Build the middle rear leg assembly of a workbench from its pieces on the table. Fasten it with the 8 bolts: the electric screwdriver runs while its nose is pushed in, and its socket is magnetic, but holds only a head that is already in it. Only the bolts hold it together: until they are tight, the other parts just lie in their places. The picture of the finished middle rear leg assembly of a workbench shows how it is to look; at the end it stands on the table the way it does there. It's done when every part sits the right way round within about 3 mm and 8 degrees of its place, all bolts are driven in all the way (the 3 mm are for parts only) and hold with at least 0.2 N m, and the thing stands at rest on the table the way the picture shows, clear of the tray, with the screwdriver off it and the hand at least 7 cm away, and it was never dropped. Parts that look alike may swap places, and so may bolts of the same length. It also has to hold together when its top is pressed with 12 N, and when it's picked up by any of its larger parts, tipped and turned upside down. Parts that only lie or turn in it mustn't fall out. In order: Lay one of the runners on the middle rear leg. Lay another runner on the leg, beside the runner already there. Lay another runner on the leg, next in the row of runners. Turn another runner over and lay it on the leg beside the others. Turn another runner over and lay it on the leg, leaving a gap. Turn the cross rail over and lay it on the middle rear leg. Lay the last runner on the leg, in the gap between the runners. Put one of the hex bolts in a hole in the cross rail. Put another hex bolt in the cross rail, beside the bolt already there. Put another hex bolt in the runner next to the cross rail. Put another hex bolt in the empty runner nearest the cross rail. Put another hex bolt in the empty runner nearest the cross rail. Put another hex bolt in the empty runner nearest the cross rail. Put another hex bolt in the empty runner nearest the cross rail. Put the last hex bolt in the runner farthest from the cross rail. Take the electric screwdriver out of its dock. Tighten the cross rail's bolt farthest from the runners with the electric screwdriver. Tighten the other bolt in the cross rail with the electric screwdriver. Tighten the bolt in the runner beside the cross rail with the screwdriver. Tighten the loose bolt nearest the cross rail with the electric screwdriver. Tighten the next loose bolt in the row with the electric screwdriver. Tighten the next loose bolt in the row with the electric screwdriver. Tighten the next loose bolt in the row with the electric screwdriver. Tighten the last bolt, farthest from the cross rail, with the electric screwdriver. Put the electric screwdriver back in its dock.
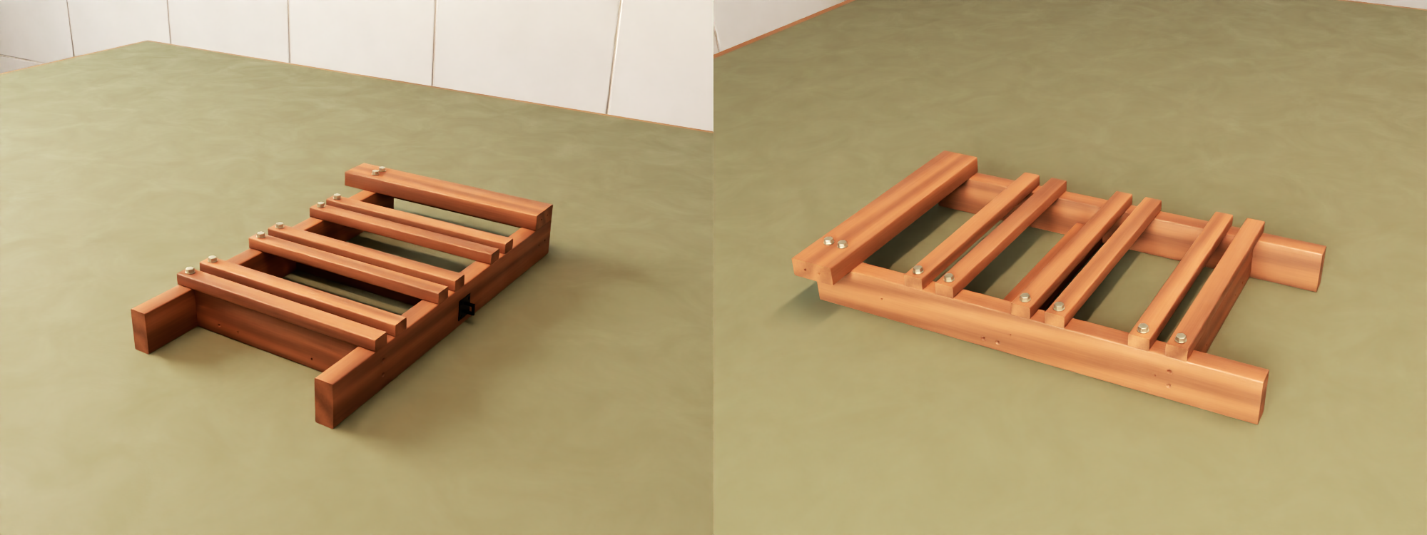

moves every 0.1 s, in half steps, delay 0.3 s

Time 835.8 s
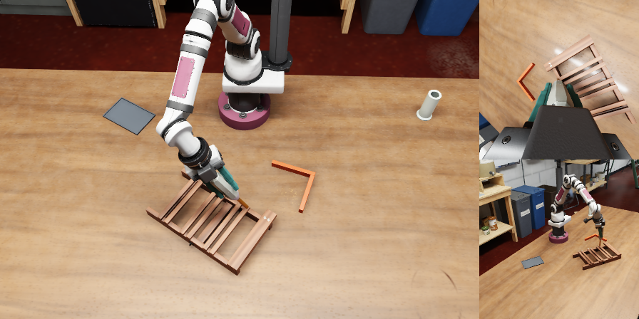C557 R491730378541591494413537469030

R513478504496502513500
R517476508494502520500
R518478513493502524500
R521484515492502526500
R523490517493502524500
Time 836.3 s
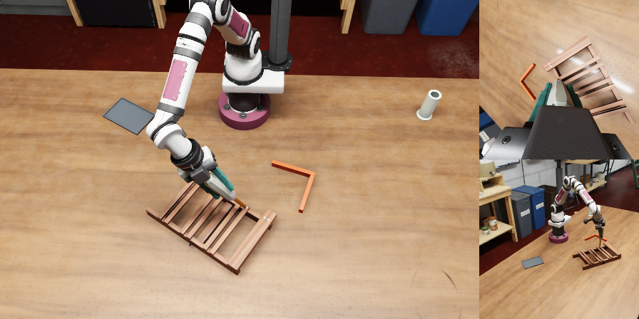C557 R490727377541591493412537469030

R523490517493504524500
R520488517493504524500
R517492514493502521500
R514496511496502516500
R509496508497502509500
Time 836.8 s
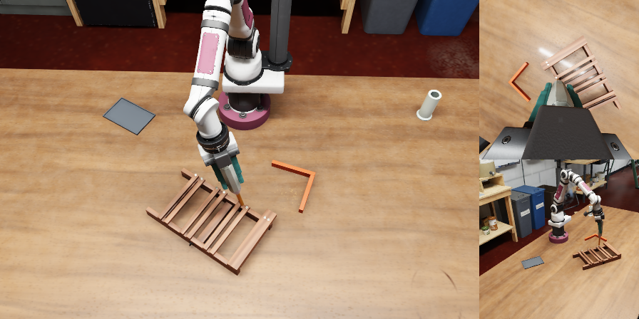C557 R495724381521597486406516469030

hold
R501498501
hold
hold
hold
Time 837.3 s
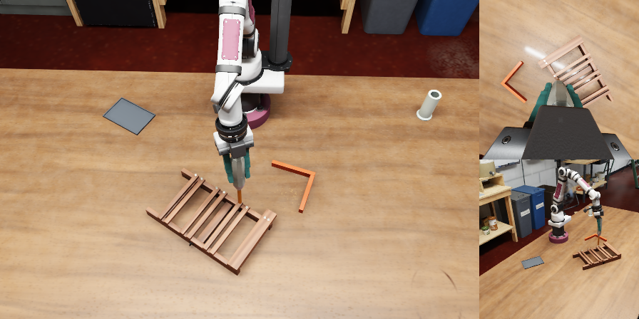C557 R498723384506598481404500471030

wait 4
R500498500500500503500
hold
R500498500500500500500
hold
hold
hold
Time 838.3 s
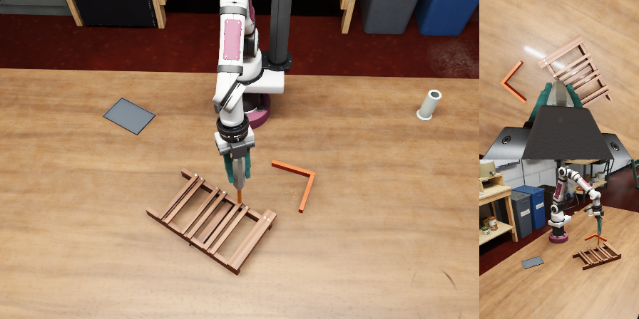C557 R499723384505598481404499471030

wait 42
R500500503
R501504507
R501506510499500501500
R501506510
R503504508
R503502506
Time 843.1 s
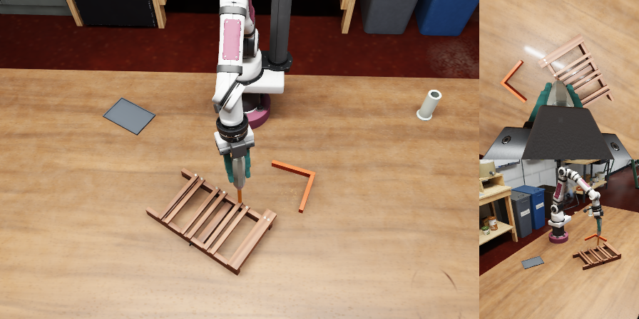C557 R499724385505598481404500471030

hold
hold
hold
R500498500499500501500
hold
hold
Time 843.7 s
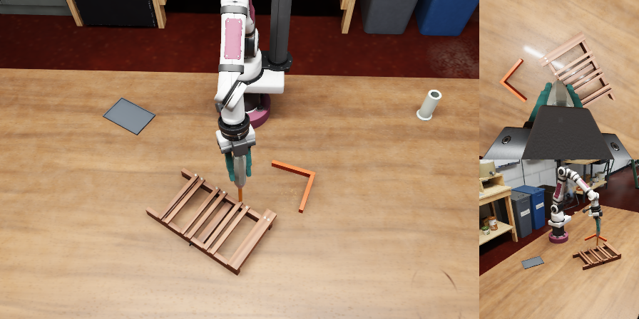C557 R499725386505598481404499471030

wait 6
R499500501
hold
R500500500
R500500500
hold
hold
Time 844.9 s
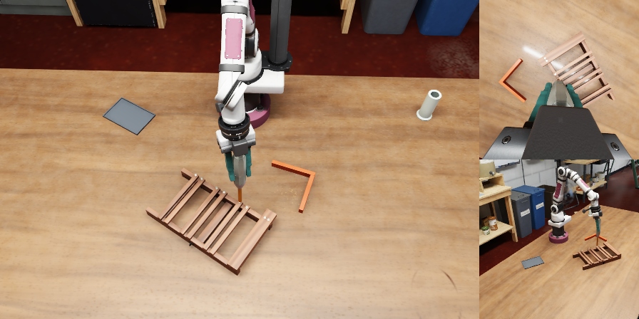C557 R499725386504598480404498471030

R499498499
R499500499
R500502500
R500504500
R500506500
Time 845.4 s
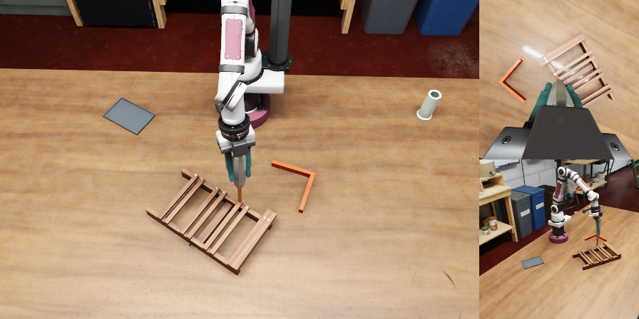C557 R499726386504598480404498471030

R500506500
R500506500
hold
hold
hold
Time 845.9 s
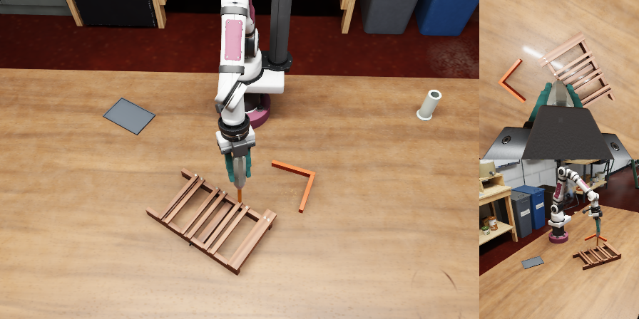C557 R499726386504598480404498471030

R500504500
hold
R500504500
R500504500
hold
R500504500
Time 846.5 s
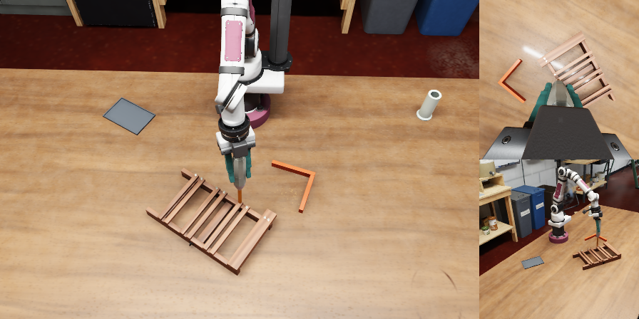C557 R499726386504598480404498471030

hold
R500506500
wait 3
R500506500
hold
hold
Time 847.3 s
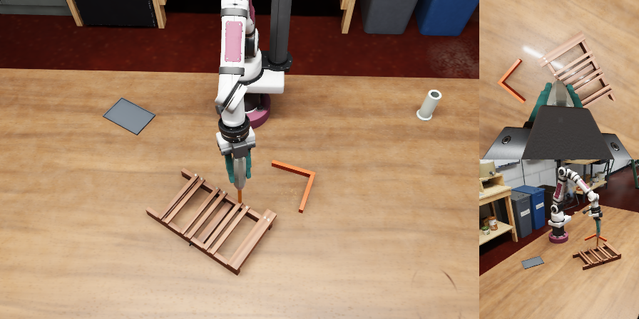C557 R499727386504598480404498471030

R500506500
hold
hold
hold
hold
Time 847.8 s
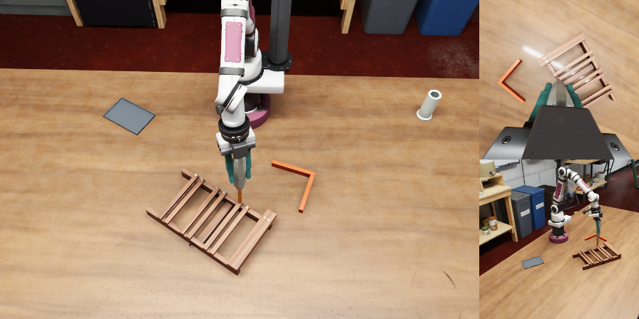C557 R499727386504598480404498471030

hold
hold
hold
hold
hold
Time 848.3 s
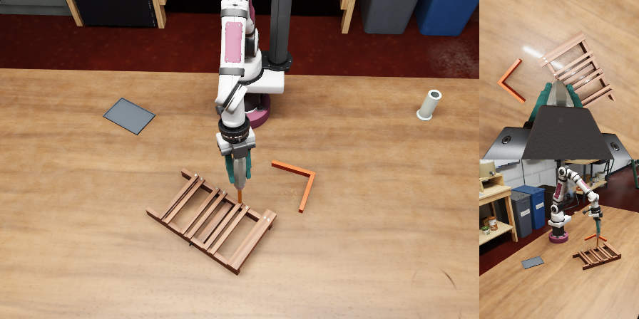C557 R499727386504598480404498471030

hold
hold
hold
hold
hold
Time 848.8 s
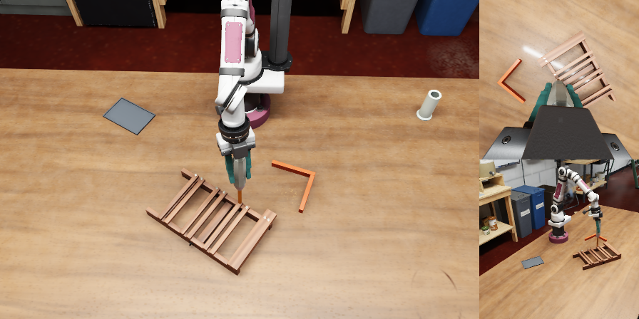C557 R499727386504598480404498471030

hold
hold
hold
hold
hold
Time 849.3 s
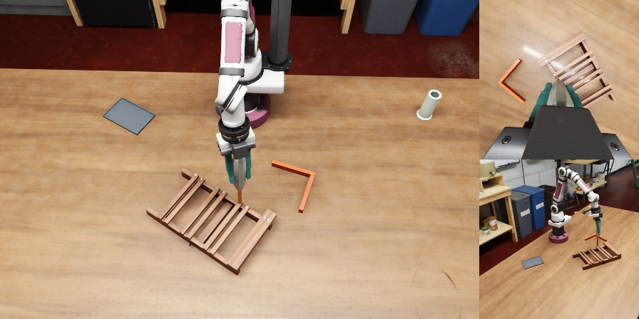C557 R499727386504598480404498471030

hold
hold
hold
hold
hold
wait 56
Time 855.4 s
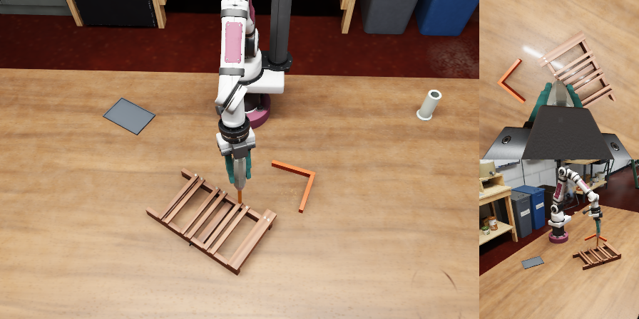C557 R499727386504598480404498471030

hold
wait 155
R500504500
R500506500
hold
hold
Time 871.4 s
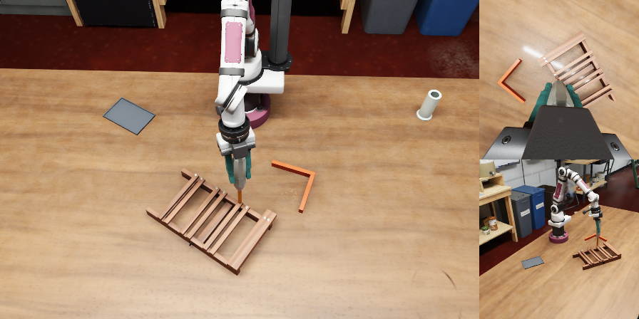C557 R499727386504598480404498471030

hold
hold
hold
hold
hold
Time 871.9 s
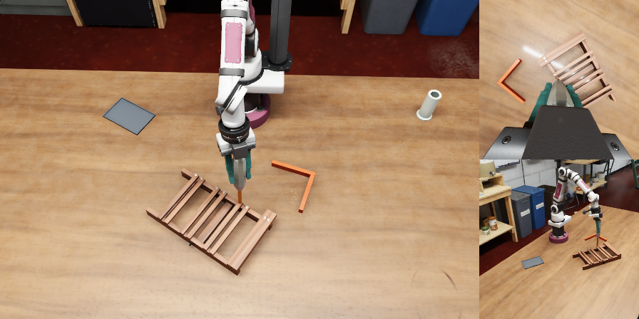C557 R499728386504598480404498471030

R500506500
hold
hold
hold
hold
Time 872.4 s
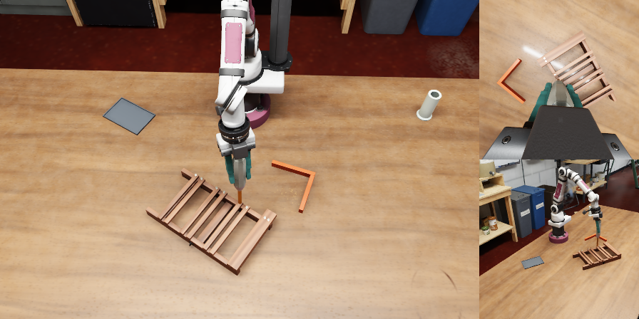C557 R499728386504598480404498471030

hold
hold
hold
hold
hold
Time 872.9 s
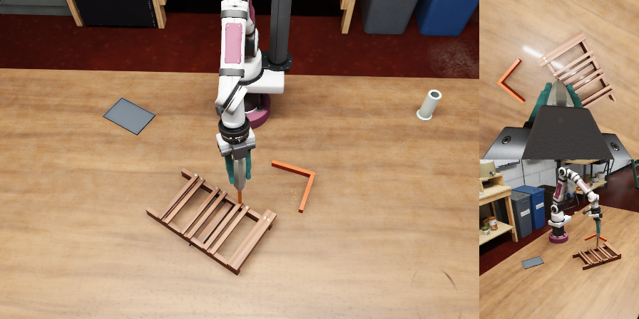C557 R499728386504598480404498471030

R500504500
hold
hold
R500504500
hold
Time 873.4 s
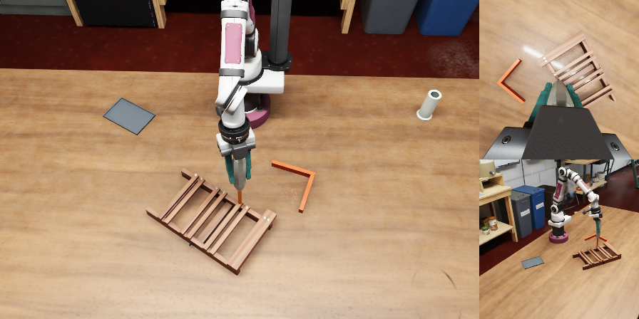C557 R499728386504598480404498471030

hold
hold
R500504500
hold
R500506500
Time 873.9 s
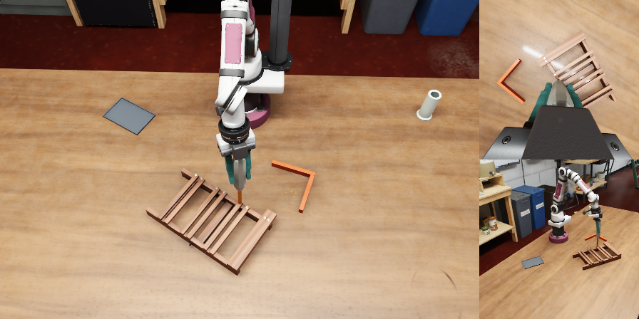C557 R499728386504598480404498471030

hold
hold
hold
R501506501
hold
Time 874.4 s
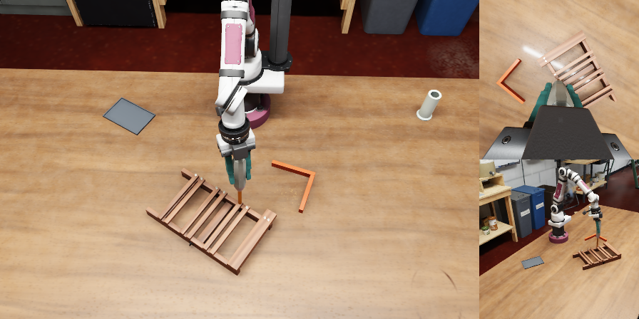C557 R499728386504598480404498471030

R500504500
hold
hold
hold
hold
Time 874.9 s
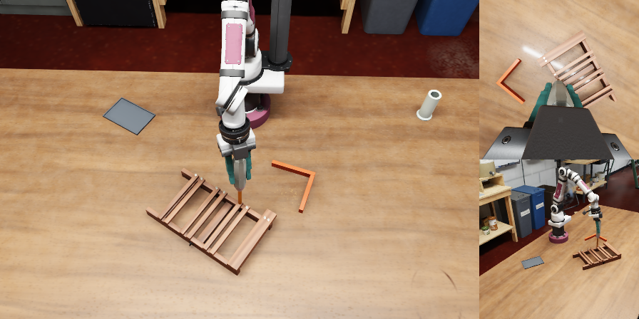C557 R499728386504598480404498471030

hold
hold
hold
hold
hold
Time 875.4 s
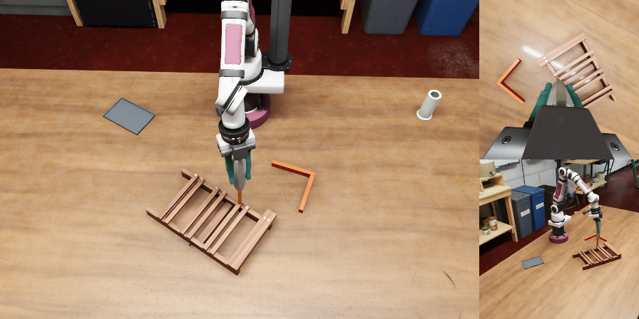C557 R499728386504598480404498471030

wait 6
R497502500501500499500
R493500499501500496500
R489500497503500491500
R484500496504500487500
R480500494504500484500
R476500493506500483500
R472502492507502479500
R467504490507502479500
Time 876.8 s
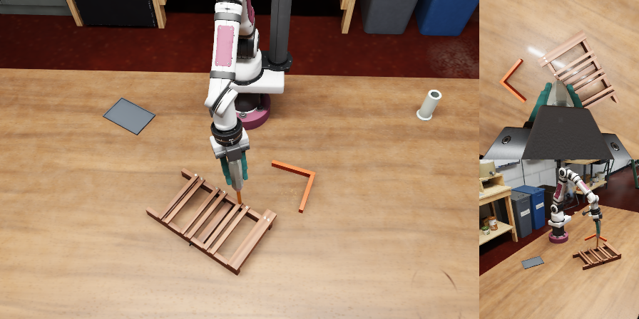C557 R497728385511598482404506471030

R467504490506500480500
R467506490506500480500
R467508490506502480500
R474506492504502484500
R483502494500502492500
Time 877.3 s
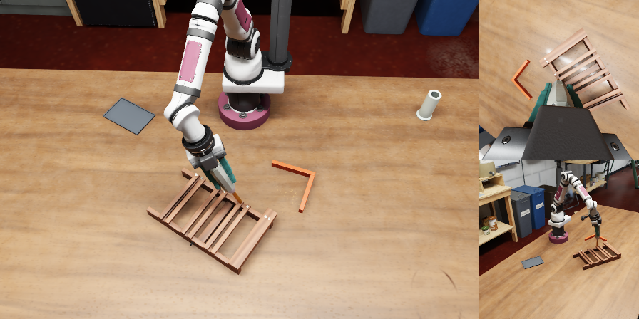C557 R490728383533594489408529472030

R493492499
R504480501499500507500
R510476507496498516500
R511476514493498521500
R511478520493498524500
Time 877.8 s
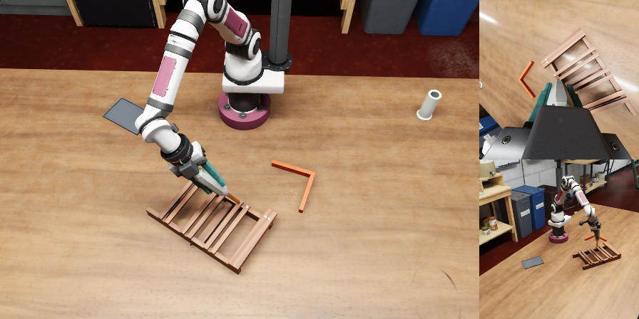C557 R484729381545589492413542474030

R509482525493498524500
R507488527493496524500
R507494527493496524500
R506492525495496523500
R503492523494496520500
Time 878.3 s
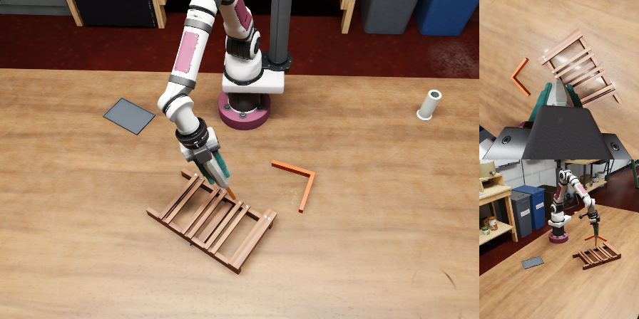C557 R487724386527595487407522471030

R503496517496498516500
R503498511
R503498506500500503500
hold
R500498500
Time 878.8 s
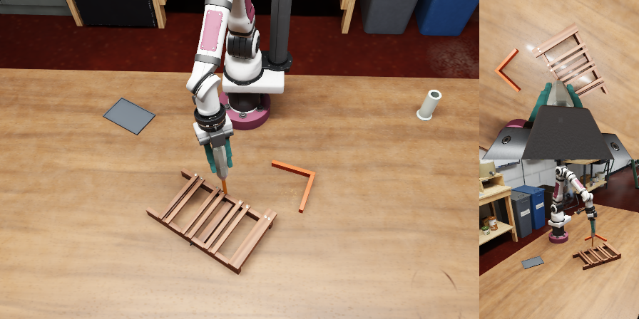C557 R488723392508598481405501467030

hold
hold
hold
hold
hold
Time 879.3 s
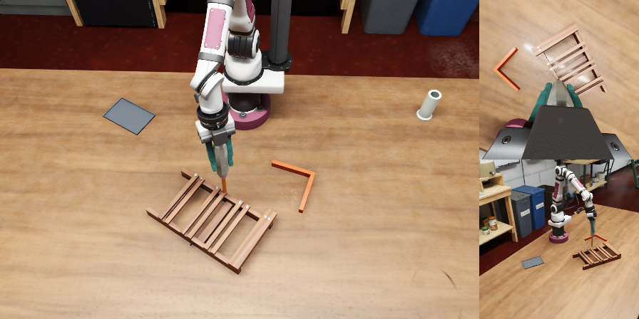C557 R488723392506598481405500467030

hold
hold
hold
hold
hold
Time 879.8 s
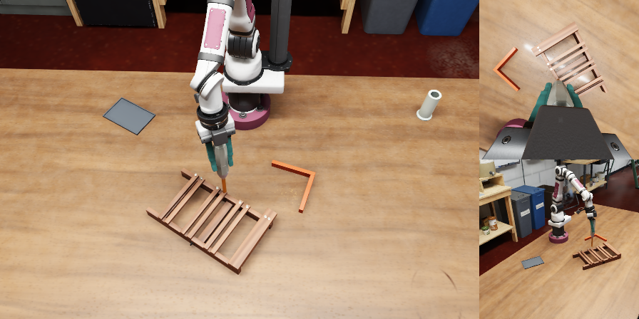C557 R488723392506598481405500467030

hold
hold
hold
hold
hold
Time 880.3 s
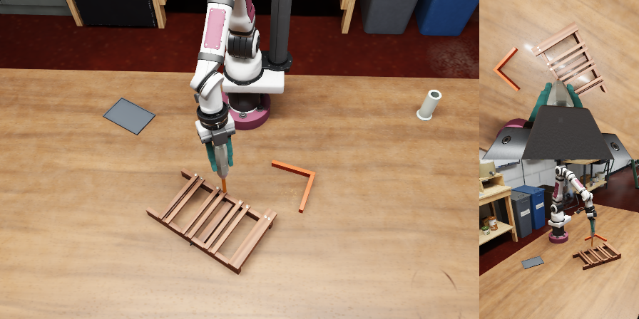C557 R488723392506598481405500467030

hold
hold
hold
hold
hold
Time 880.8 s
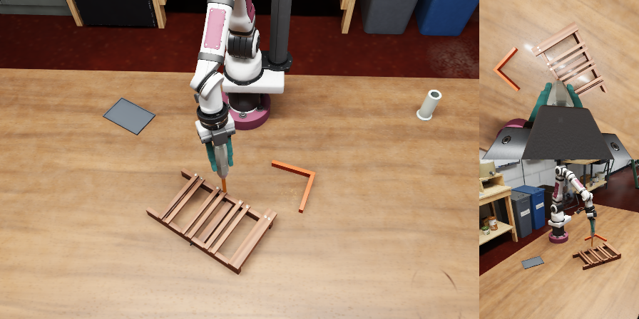C557 R488723392506598481405500467030

hold
hold
hold
hold
hold
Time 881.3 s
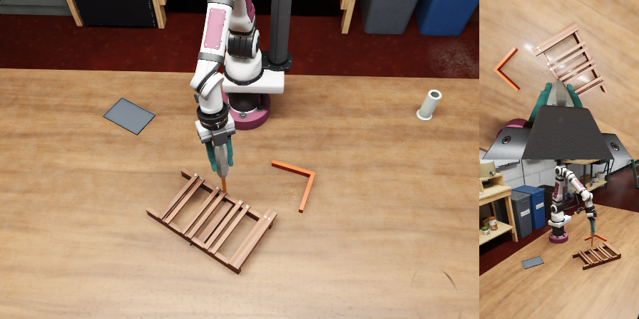C557 R488723392506598481405500467030

hold
hold
hold
hold
hold
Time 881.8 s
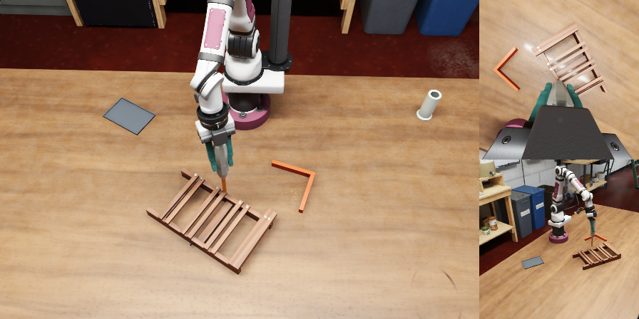C557 R488723392506598481405500467030

hold
hold
hold
hold
hold
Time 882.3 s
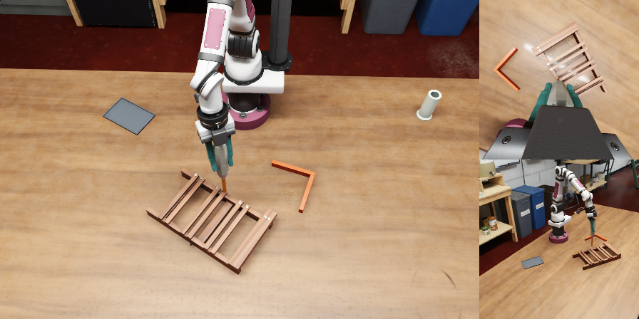C557 R488723392506598481405500467030

hold
hold
hold
hold
hold
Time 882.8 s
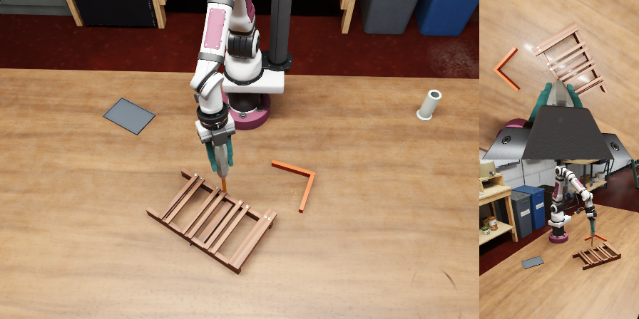C557 R488723392506598481405500467030

hold
hold
hold
hold
hold
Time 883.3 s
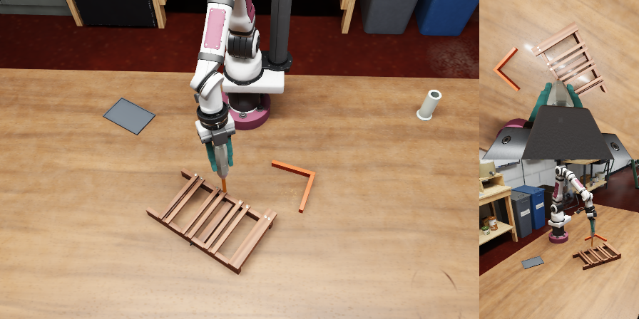C557 R488723392506598481405500467030

hold
hold
hold
hold
hold
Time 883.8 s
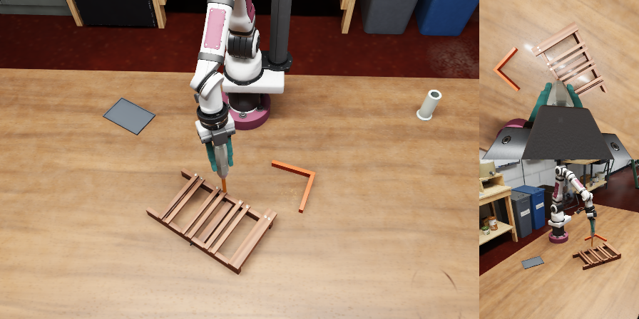C557 R488723392506598481405500467030

hold
hold
hold
hold
hold
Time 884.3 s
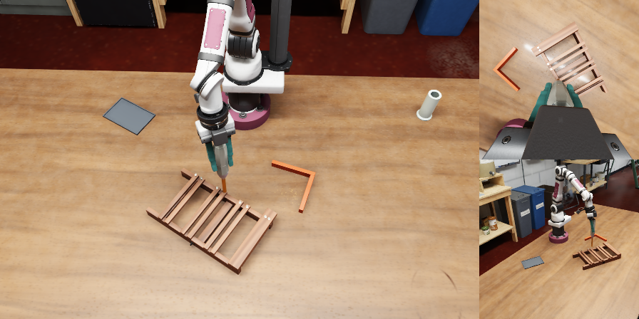C557 R488723392506598481405500467030

R499500501
R499502504
R499504507
R497504509
R496504507
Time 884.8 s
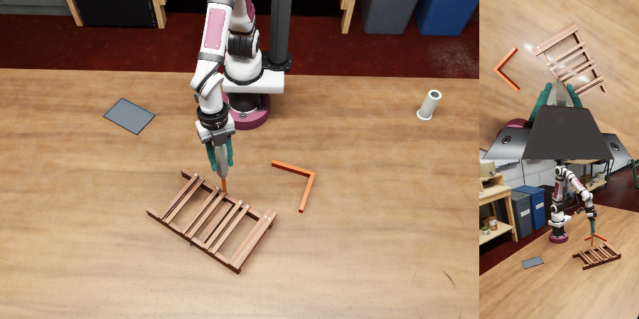C557 R488723392506598481405500467030

R497504506
hold
hold
hold
R500498500499500501500
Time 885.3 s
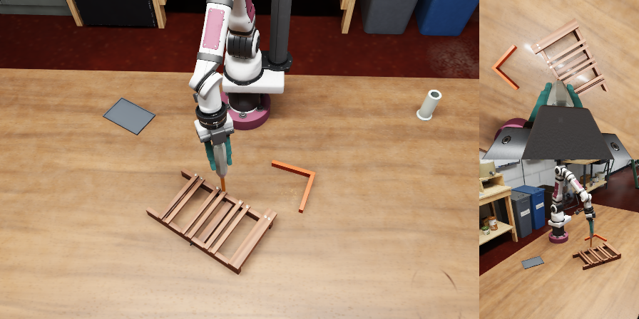C557 R487725394507598481406500467030

hold
hold
hold
hold
hold
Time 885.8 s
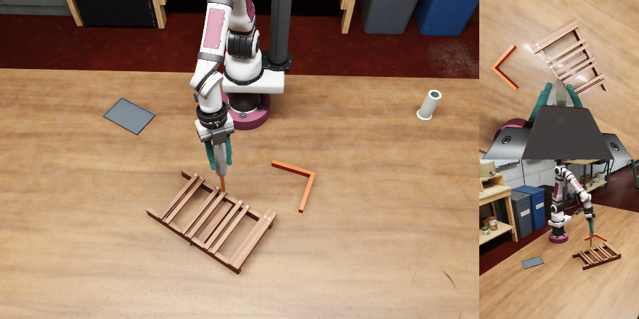C557 R487725394506598480405499467030

hold
hold
hold
R500500500
R500502500
